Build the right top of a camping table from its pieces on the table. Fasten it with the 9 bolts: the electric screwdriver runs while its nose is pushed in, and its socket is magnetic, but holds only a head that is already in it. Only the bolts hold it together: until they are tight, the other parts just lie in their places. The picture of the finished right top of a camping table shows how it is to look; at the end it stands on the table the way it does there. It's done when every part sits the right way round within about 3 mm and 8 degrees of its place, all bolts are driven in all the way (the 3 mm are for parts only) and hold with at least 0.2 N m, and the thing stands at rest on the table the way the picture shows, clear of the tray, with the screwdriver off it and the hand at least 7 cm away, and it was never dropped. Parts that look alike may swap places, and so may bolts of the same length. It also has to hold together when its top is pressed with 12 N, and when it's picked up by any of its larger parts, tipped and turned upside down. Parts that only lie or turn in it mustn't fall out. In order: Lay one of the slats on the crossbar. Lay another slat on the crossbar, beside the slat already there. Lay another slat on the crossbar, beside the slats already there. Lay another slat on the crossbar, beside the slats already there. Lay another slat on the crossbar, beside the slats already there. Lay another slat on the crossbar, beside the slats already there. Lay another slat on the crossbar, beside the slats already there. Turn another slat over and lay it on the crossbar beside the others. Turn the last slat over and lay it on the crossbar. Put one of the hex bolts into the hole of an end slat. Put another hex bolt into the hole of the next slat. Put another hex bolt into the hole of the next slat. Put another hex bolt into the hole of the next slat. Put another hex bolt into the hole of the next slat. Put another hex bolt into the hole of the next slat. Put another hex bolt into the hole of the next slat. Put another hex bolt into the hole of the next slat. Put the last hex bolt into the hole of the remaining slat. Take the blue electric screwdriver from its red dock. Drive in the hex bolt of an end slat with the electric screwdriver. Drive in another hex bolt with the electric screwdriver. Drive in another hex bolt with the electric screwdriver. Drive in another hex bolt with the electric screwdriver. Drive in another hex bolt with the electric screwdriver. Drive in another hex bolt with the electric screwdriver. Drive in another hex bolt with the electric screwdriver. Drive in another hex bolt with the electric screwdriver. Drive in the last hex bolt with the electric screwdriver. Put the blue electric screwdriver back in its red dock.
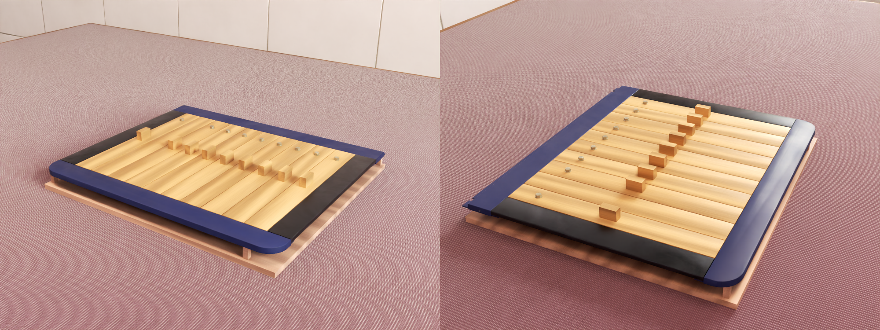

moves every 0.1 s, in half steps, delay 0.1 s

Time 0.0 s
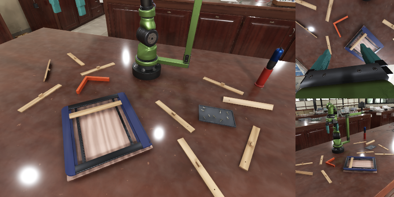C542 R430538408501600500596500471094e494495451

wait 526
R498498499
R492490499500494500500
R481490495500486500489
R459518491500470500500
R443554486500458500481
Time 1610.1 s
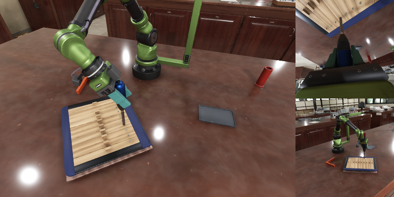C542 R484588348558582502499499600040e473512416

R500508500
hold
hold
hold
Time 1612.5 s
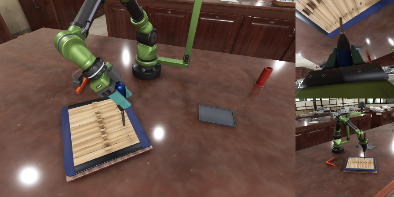C542 R484589348557582502499499600040e473512416

hold
hold
hold
hold
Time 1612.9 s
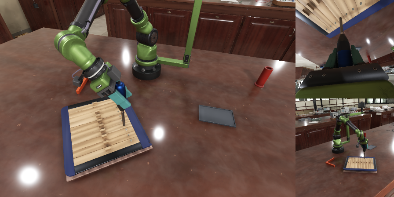C542 R484589348557582502499499600040e473512416

hold
R502504501498498499500
R502498501
R500498500498496499500
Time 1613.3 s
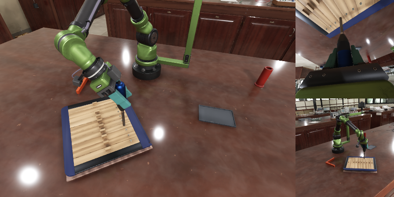C542 R484588348557582502498499600040e473512416

R500500500498494499500
R502492501
R502482501
R502480501
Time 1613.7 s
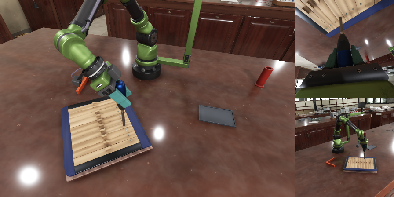C542 R485587348557582503495500600040e473512416

R500490500500498500500
hold
hold
hold
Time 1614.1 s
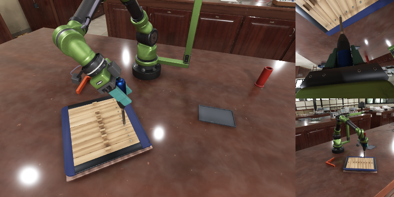C542 R485585348557582503494500600040e473511416

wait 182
R500498494
R507496481
R512496473
R512500473
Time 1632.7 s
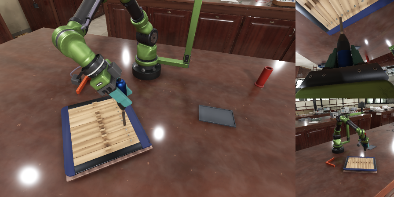C542 R486585346557582504494500600040e473512415

R508502479
R503504491
R501504498
R497504501
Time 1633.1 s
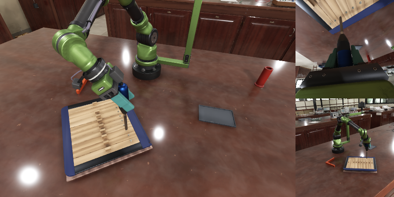C542 R487586342557582503494500600040e473514412

R497506501
R498508499
R500510500
R500508500500500500500
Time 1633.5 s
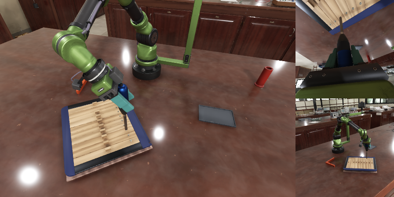C542 R487586342558582504495500600040e473514412

R500504500
R500500500
R502498501
R502496501
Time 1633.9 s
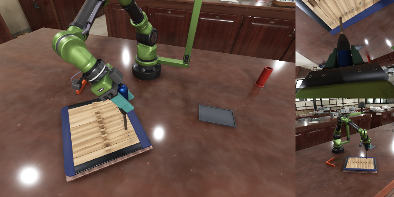C542 R487587342558582504495499600040e473515412

R500492500
hold
R500496500
R500502500
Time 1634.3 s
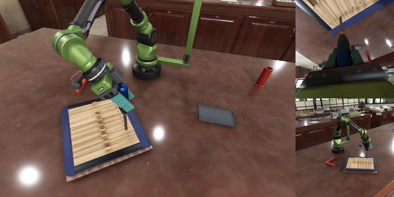C542 R487586342558582503495500600040e473514412

R500504500
R500506500
R500506500
R500506500
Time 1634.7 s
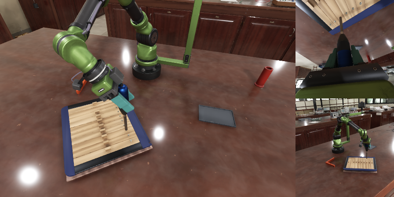C542 R487587342557582504495500600040e473514412

R500508500
R500508500
hold
hold
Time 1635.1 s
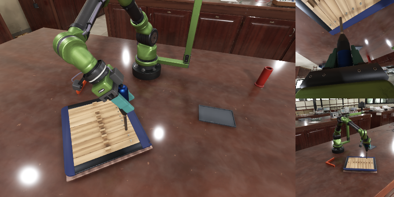C542 R487587342557582504495499600040e473515412

R499508502
hold
R500508500
hold
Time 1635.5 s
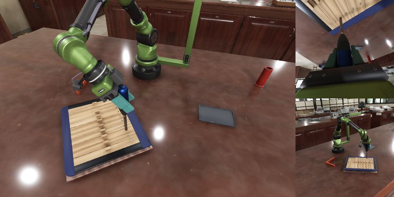C542 R487587342557582503495500600040e473514412

hold
hold
R499508502
R500508500
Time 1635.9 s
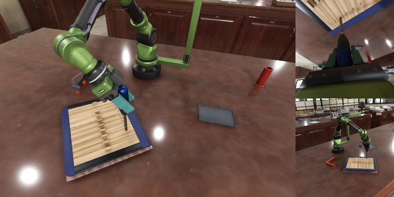C542 R487588342557582504495499600040e473515411

R500508500
R500508500
hold
hold
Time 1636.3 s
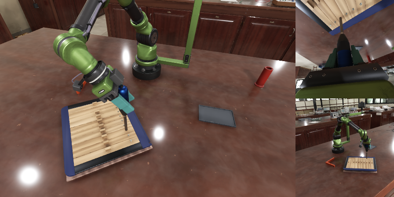C542 R487588342557582504495499600040e473515411

R500508500
hold
R500508500
R498510499
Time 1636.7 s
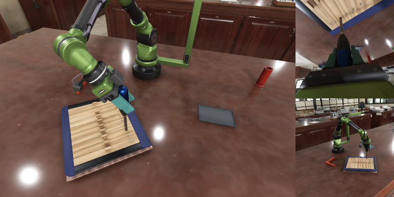C542 R487588342557582504495499600040e473515411

hold
hold
R499508502
hold
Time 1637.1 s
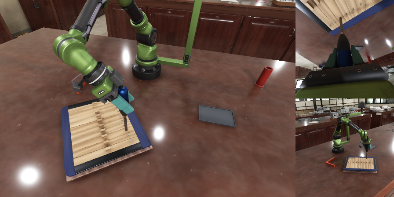C542 R487588342558582504495499600040e472515411

hold
R500508500
hold
hold
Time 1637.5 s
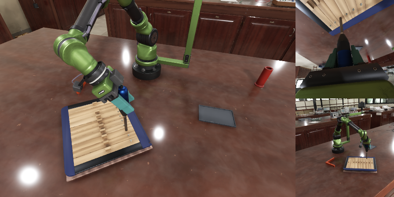C542 R487588342557582504495499600040e472515411

hold
hold
R500508500
R500510500
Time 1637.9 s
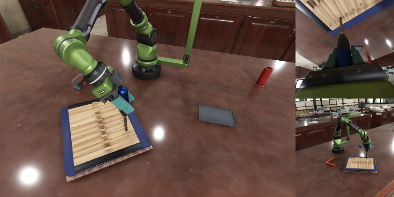C542 R487588342557582504495499600040e472515411

hold
hold
hold
hold
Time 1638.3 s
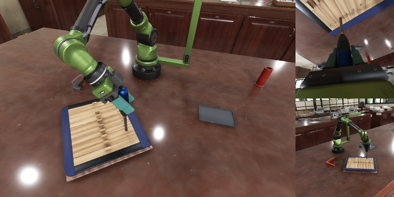C542 R487589342557582504494499600040e472515411

hold
hold
hold
hold
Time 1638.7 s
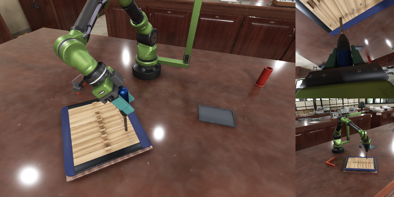C542 R487589342557582504495499600040e472515411

hold
hold
hold
hold
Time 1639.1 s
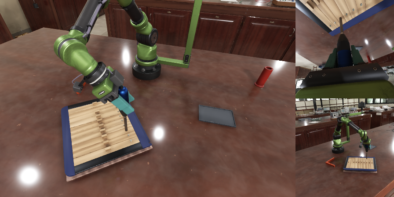C542 R487589342557582504495499600040e472515411

hold
R500504500
R499498502500498500500
R499498502500496500500
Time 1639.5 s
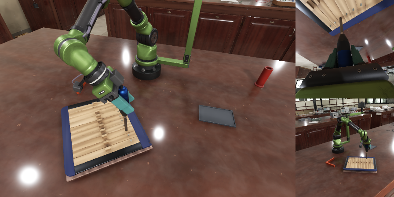C542 R487588342557582504494499600040e472515411

R499500502500494500500
R499492502
R499480502
R500476500
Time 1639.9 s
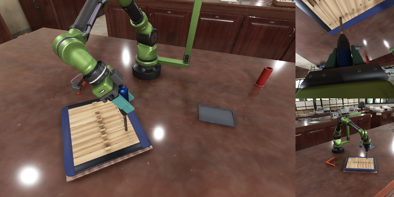C542 R487587343557582505491500600040e472515411

hold
hold
hold
hold
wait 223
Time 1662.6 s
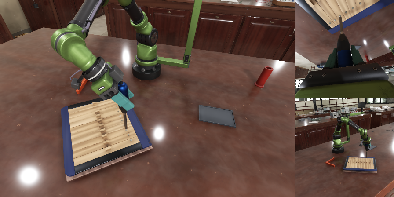C542 R487585343557582505491499600040e473515412

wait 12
R501498496
R506498485e507508486
R510500474
R511500470
R509502476
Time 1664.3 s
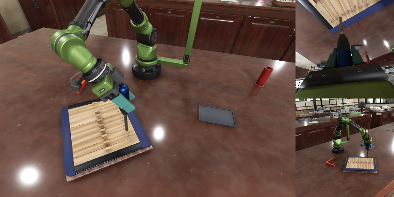C542 R488585340557582506491499600040e474516409

R507504488
R501504496
R498504499
R498506499
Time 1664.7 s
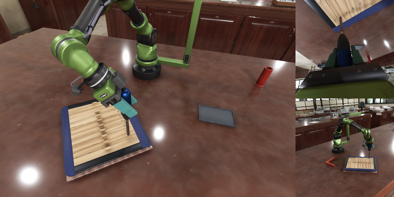C542 R490586336557582505491499600040e474518407

R500508500
R500512500
hold
hold
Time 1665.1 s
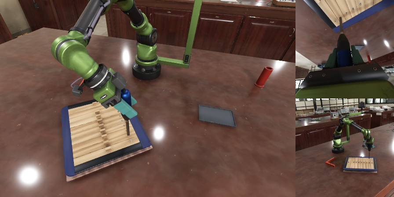C542 R490587336557582506492499600040e474519406

R502502501
R504498501
R503496499
R500496500
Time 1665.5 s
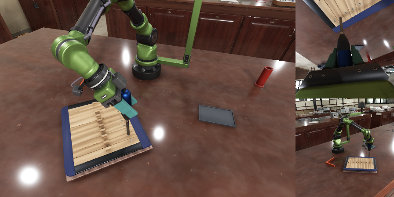C542 R490586336557582506491499600040e474518406

hold
R500498500
R498502499
R498504499
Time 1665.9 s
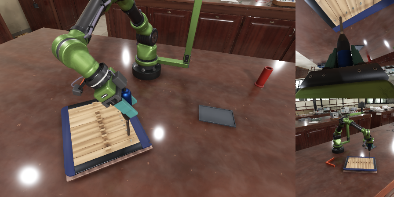C542 R490586336557582505491499600040e474518407

R500506500
R499508502
R499510502
R499510502
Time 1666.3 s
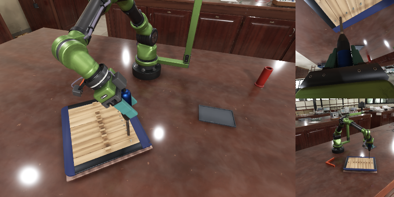C542 R490587336557582505491500600040e474518406

R500510500
R500510500
hold
R500510500
